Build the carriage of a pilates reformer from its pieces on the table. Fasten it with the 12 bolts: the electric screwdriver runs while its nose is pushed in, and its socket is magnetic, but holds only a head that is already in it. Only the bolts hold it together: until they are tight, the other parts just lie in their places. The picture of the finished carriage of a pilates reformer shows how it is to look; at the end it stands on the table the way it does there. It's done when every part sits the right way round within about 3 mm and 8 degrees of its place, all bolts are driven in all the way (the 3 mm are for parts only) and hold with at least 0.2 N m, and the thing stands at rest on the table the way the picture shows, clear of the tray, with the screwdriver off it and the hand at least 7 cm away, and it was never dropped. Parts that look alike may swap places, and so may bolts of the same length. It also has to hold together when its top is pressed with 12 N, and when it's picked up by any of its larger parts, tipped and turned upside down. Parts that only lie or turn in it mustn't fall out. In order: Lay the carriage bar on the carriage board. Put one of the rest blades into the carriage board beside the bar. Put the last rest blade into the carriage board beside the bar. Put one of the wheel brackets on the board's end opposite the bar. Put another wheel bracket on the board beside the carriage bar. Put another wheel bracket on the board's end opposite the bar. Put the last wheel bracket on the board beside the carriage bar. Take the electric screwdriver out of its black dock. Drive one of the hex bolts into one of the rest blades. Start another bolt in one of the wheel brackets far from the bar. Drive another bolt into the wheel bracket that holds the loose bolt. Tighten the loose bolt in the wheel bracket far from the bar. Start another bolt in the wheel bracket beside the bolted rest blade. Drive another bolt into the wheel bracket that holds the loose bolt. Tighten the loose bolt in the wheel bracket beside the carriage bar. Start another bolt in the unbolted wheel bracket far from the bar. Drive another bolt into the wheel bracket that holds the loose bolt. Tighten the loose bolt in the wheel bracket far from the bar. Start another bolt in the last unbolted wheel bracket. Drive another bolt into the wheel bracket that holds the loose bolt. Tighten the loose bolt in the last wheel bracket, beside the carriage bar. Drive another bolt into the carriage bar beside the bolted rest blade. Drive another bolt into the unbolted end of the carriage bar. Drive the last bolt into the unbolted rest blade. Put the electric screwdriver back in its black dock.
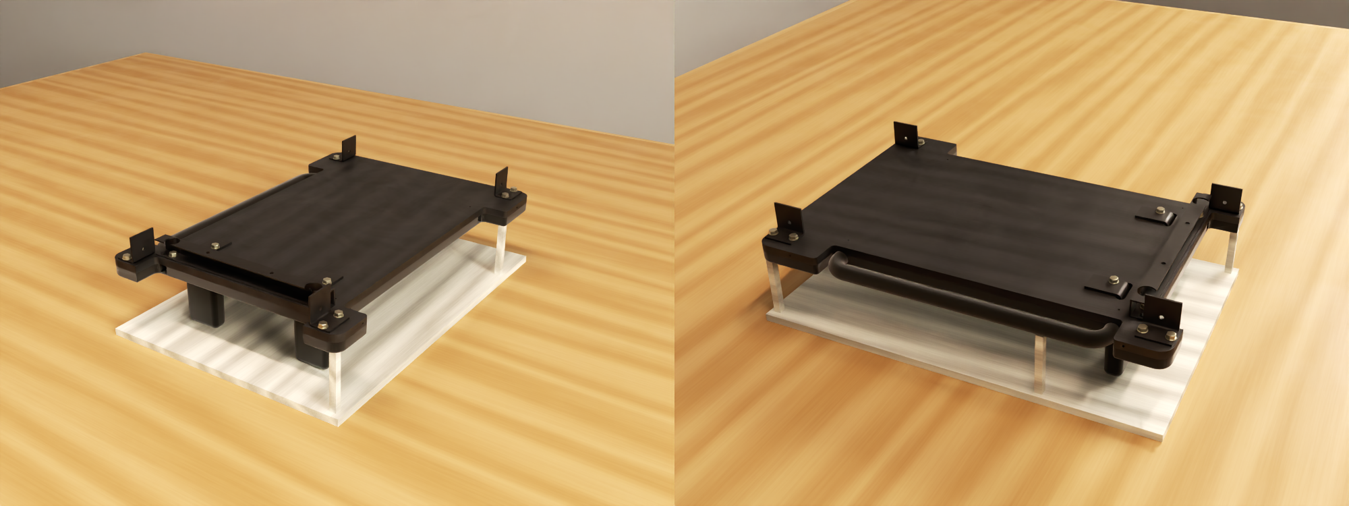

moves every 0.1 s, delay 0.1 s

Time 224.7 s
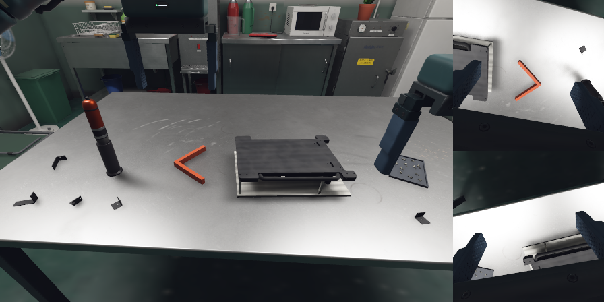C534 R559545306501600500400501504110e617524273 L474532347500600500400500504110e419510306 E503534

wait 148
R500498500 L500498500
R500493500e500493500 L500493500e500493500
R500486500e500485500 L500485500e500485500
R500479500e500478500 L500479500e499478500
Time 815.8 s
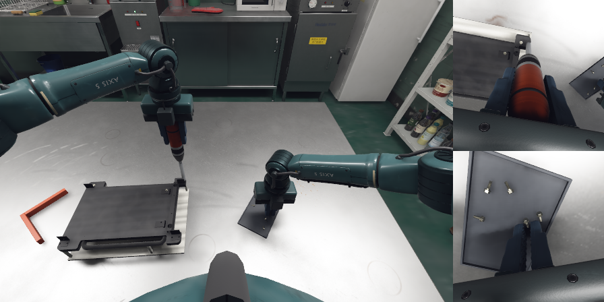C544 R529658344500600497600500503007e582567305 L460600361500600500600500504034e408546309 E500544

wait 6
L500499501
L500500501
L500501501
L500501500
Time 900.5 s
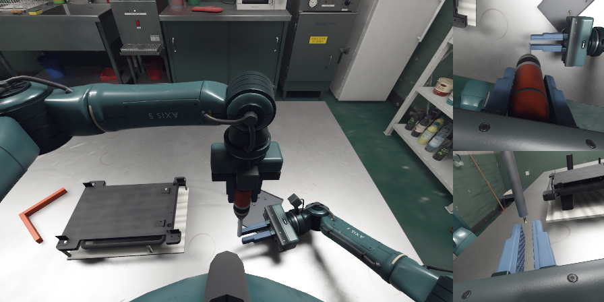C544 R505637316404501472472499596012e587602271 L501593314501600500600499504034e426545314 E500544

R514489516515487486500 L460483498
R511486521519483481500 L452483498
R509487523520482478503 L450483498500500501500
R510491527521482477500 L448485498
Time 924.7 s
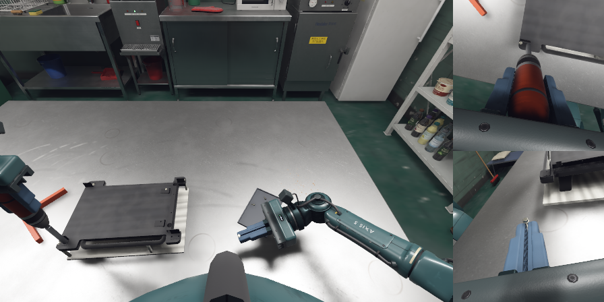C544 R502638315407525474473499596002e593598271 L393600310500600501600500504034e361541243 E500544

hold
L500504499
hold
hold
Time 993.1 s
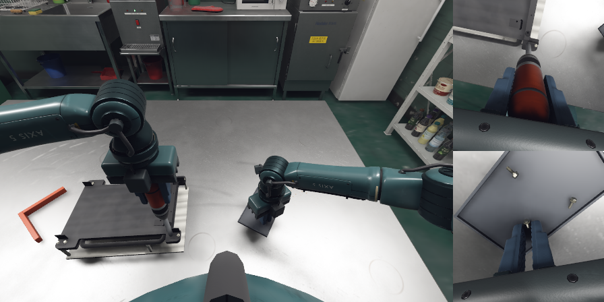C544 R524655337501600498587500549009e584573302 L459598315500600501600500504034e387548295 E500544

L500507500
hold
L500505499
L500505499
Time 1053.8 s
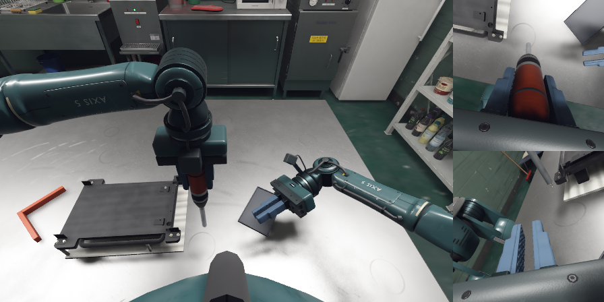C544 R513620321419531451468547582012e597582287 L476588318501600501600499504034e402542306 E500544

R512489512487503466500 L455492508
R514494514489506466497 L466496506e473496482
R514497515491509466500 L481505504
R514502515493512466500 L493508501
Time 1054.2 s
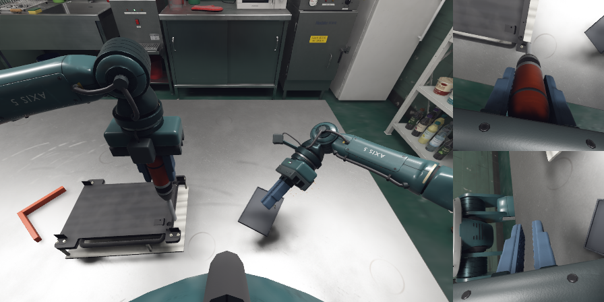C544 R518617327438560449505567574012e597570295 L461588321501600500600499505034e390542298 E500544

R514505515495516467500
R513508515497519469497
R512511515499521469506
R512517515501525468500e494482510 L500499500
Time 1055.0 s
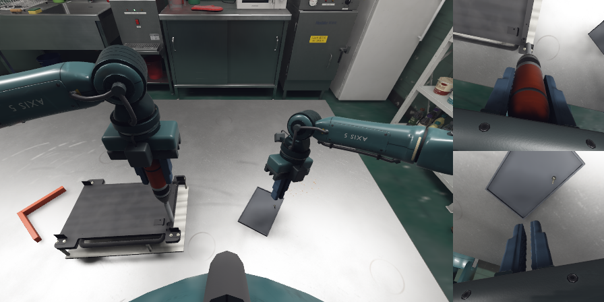C544 R531634342489598484595515527008e591557304 L460589320500600500600500504034e389542298 E500544

R507534510512523486500
R503529506508513493500
R502524502
R502516500
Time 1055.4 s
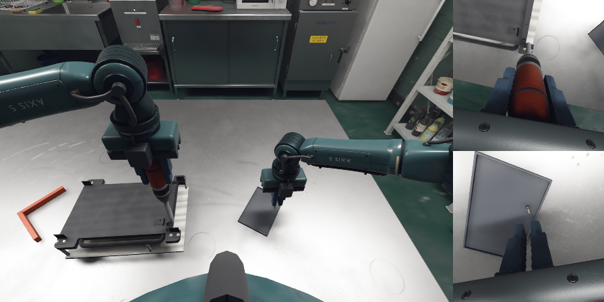C544 R533646345500600497600500505008e588560305 L460589320500600500600500504034e389542298 E500544

R500507499500500500500
R500501499
hold
R500500500
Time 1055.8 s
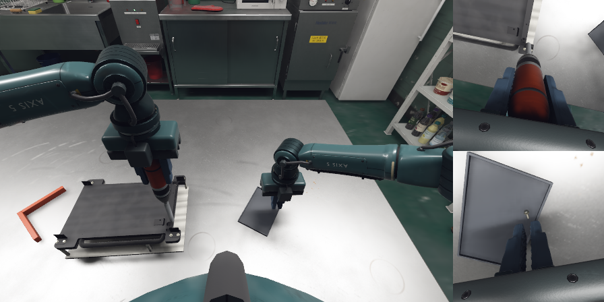C544 R533649345500600498600500505008e587562304 L460589320500600500600500504034e389542298 E500544

hold
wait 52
R500500500500500500505
R500502504500501500500 L496502501
R499506509 L490506502
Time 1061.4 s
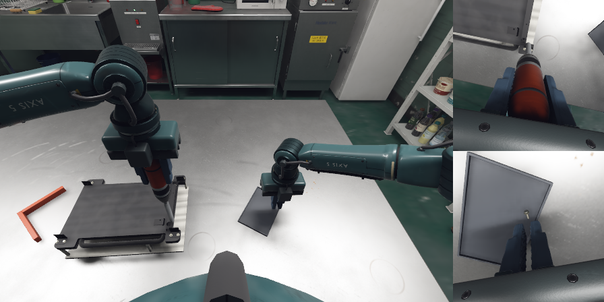C544 R533649345500600498600500505013e586563304 L460589320500600500600500504034e389543298 E500544

R499508511 L490510502
R499508512 L495511501
R500507509500501500500 L499509500
R501506504 L500506500
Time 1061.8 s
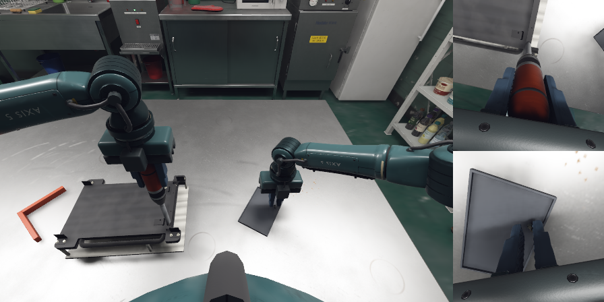C544 R533652350500600497600500504013e582565306 L457594321500600500600500504034e387545296 E500544

R501505501500500500503 L500504499
R501505501 L500504499
R500504500500500500497
hold
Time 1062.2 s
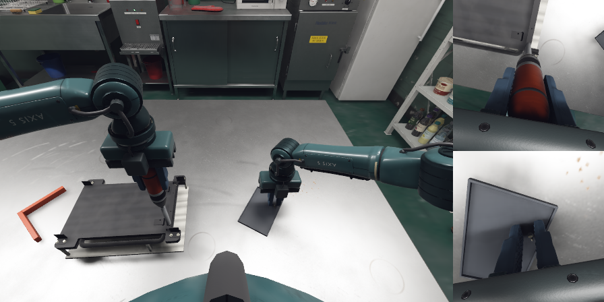C543 R533654351500600497600500504016e581566306 L457595321500600501600500504034e387546296 E500544

hold
hold
hold
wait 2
R499504500501500501503
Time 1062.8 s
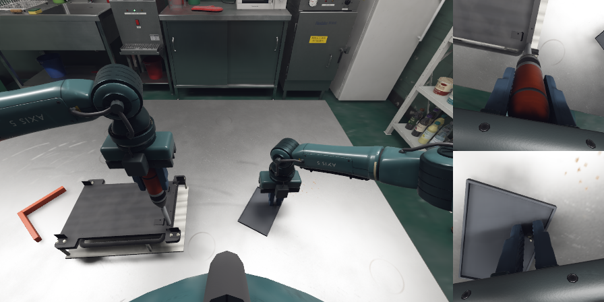C543 R533654351501600497600499503013e581566306 L457595321500600501600500504034e387546296 E500544

hold
R500504500500500501497
hold
R500504500
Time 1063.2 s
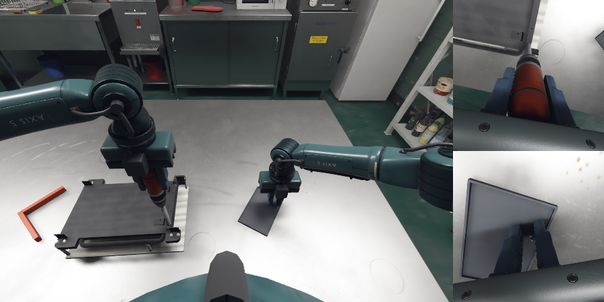C543 R533654351500600497600500503012e582566306 L457595321500600501600500504034e387546296 E500544

hold
L500501500
L500500501
L500500500
hold
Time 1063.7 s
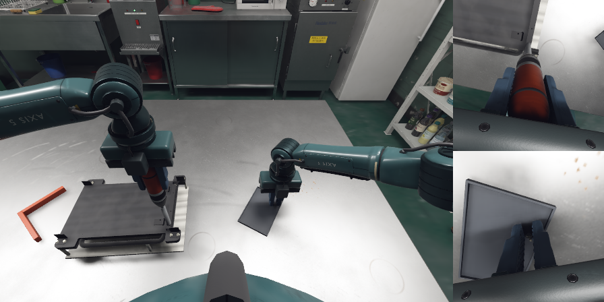C543 R533654351501600497600499503012e582566306 L457595321500600501600500504034e387545296 E500544

L500501499
hold
L501499500
hold
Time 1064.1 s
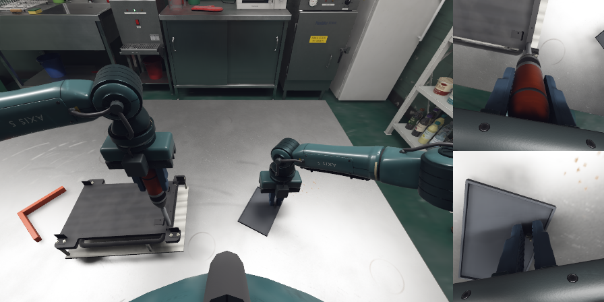C544 R533654351501600497600499503012e582566306 L457595321500600501600500505034e387546296 E500544

hold
hold
L499499501
L499500501
hold
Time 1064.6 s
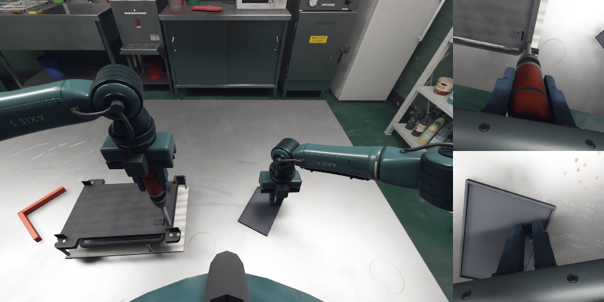C544 R533654351501600497600499503012e582566306 L457595321500600501600500504034e387546296 E500544

L500500501
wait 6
L500501501
hold
L500502501
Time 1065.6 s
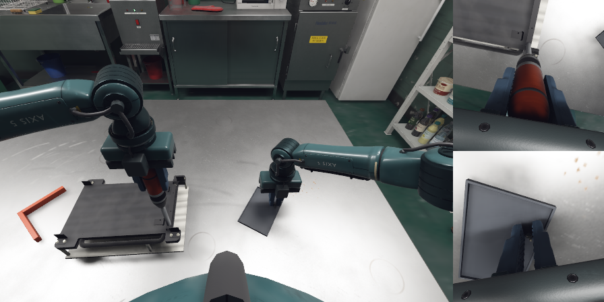C543 R533654351501600497600499503012e582566306 L457596321500600500600500504034e387546296 E500544

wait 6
L500501501
L500500501
hold
L500499501
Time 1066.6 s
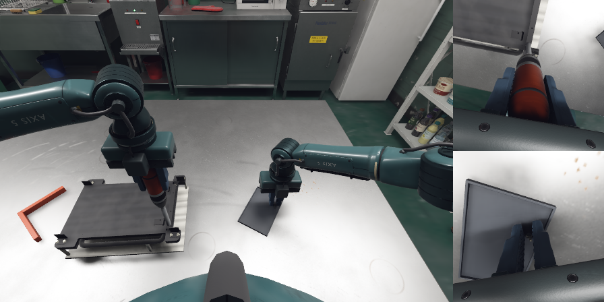C543 R533654351501600497600499503012e582566306 L457596321500600500600500504034e387546296 E500544

L500499502
hold
L500500501
hold
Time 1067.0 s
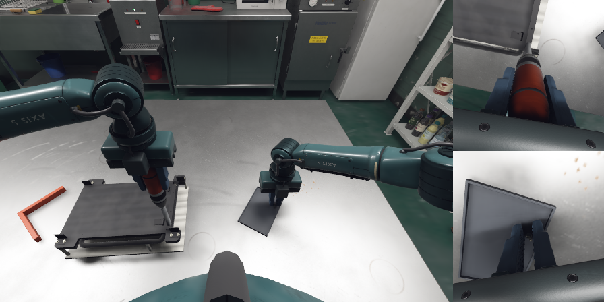C543 R533654351501600497600499503012e582566306 L457596321500600500600500504034e387546296 E500544

hold
L500500500
hold
hold
L500501501
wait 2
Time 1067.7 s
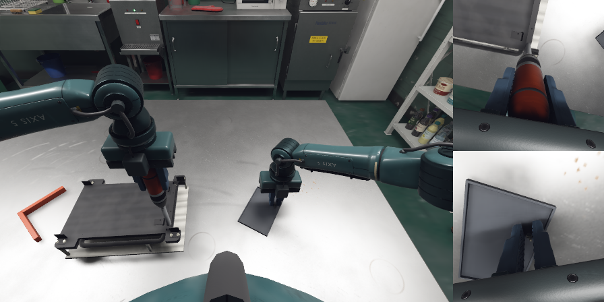C543 R533654351501600497600499503012e582566306 L457596321500600500600500504034e387546296 E500544

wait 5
L500501500
hold
L500500500
L500500501
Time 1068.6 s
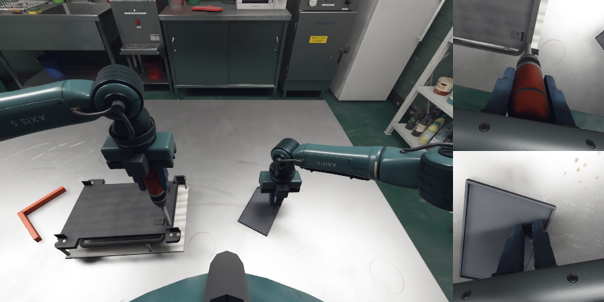C543 R533654351501600497600499503012e582566306 L457596321500600501600500504034e387546296 E500544

hold
hold
L501499500
L501499499
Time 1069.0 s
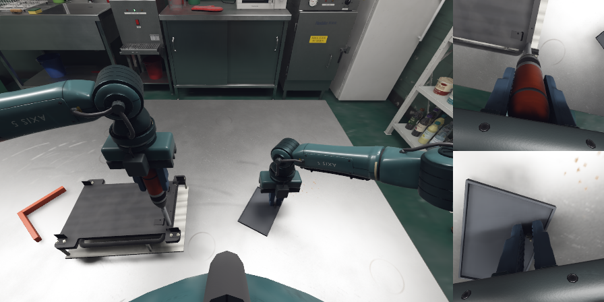C544 R533654351501600497600499503012e582566306 L457596321500600500600500505034e387546296 E500544

L500499499
L499499500
hold
L499499501
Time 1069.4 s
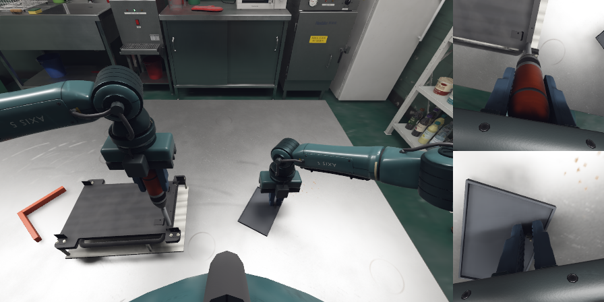C544 R533654351501600497600499503012e582566306 L457596321500600501600500504034e387546296 E500544

L499499502
L500499502
L501499501
L502499500
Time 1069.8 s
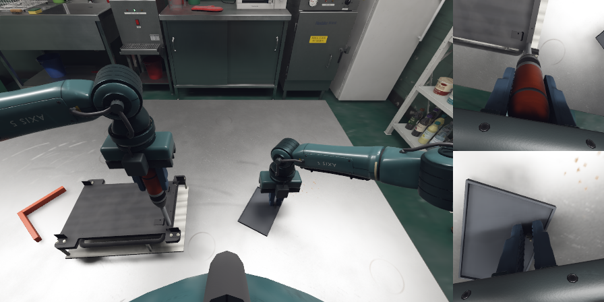C544 R533654351501600497600499503012e582566306 L457596321500600500600500504034e387546296 E500544

hold
hold
L500500500
L499499499
L498499500
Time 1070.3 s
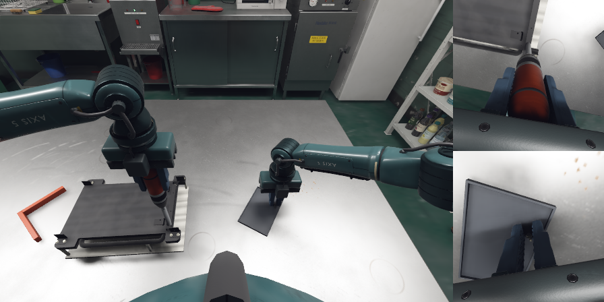C544 R533654351501600497600499503012e582566306 L457596321500600501600500505034e387546296 E500544

hold
L499500501
L500500501
hold
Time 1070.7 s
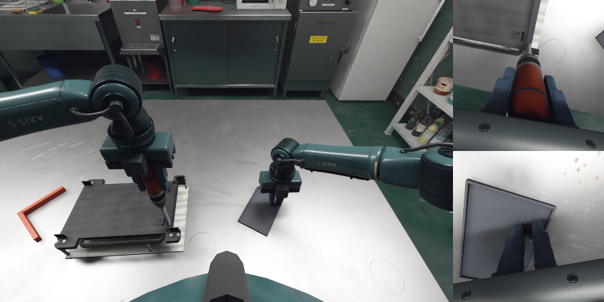C544 R533654351501600497600499503012e582566306 L457596321500600500600500504034e387546296 E500544

L501500501
hold
L501500501
hold
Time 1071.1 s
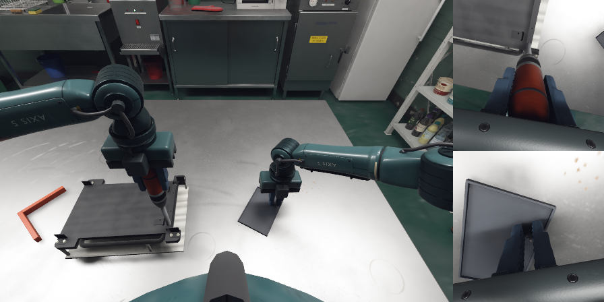C543 R533654351501600497600499503012e582566306 L457596321500600500600500504034e387546296 E500544

hold
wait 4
L500500501
L500501501
L500502500
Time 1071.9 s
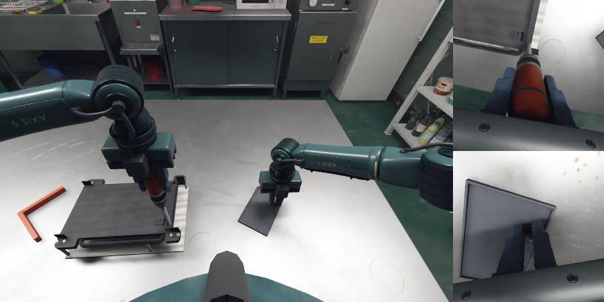C544 R533654351501600497600499503012e582566306 L457596321500600500600500504034e387546296 E500544

hold
hold
L500499501
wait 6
L500500500
L500501500
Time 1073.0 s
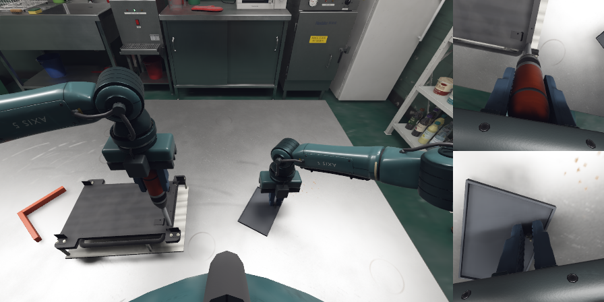C544 R533654351501600497600499503012e582566306 L457597321500600500600500504034e387546296 E500544

L500502501
hold
hold
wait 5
R498504500500499501497
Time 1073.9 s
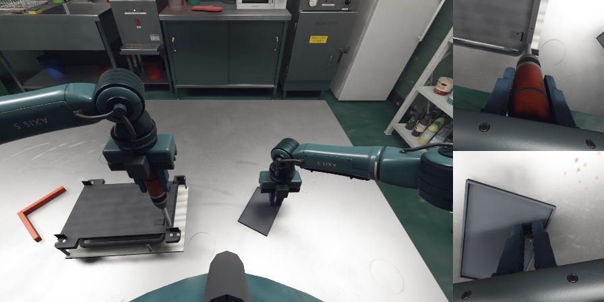C543 R533654351501600497600499503012e582566306 L457597321500600500600500504034e387546296 E500544

L500501500
R497503500501500501497 L499502500
L499503500
L500504500
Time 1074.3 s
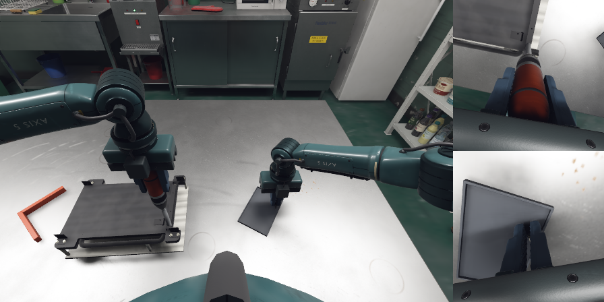C543 R534654351502600497600499503006e582566306 L457597321500600501600500504034e387547296 E500544

L500505500
L500506500
R497501500500500501507
R498497500500500501500 L500504499
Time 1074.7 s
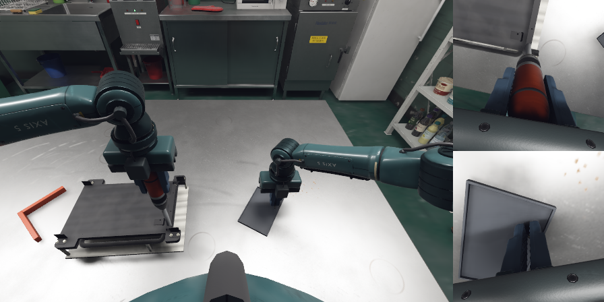C543 R533654351501600498600499504006e582566306 L457598321500600501600500504034e387547296 E500544

R496495502 L500504499
R494496504
R494499503
R497501502
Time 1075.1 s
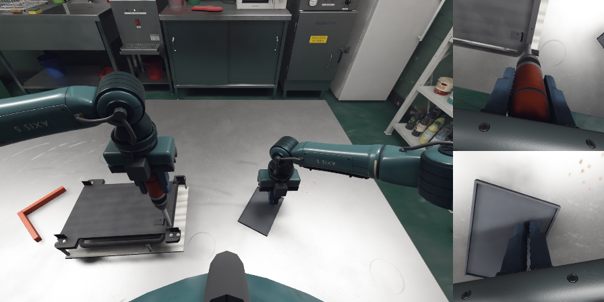C544 R531652352500600498600500504006e580565307 L457598321500600501600500505034e387547296 E500544

R499503501
R500504501500500500515
R500503500500500500505
L499505500
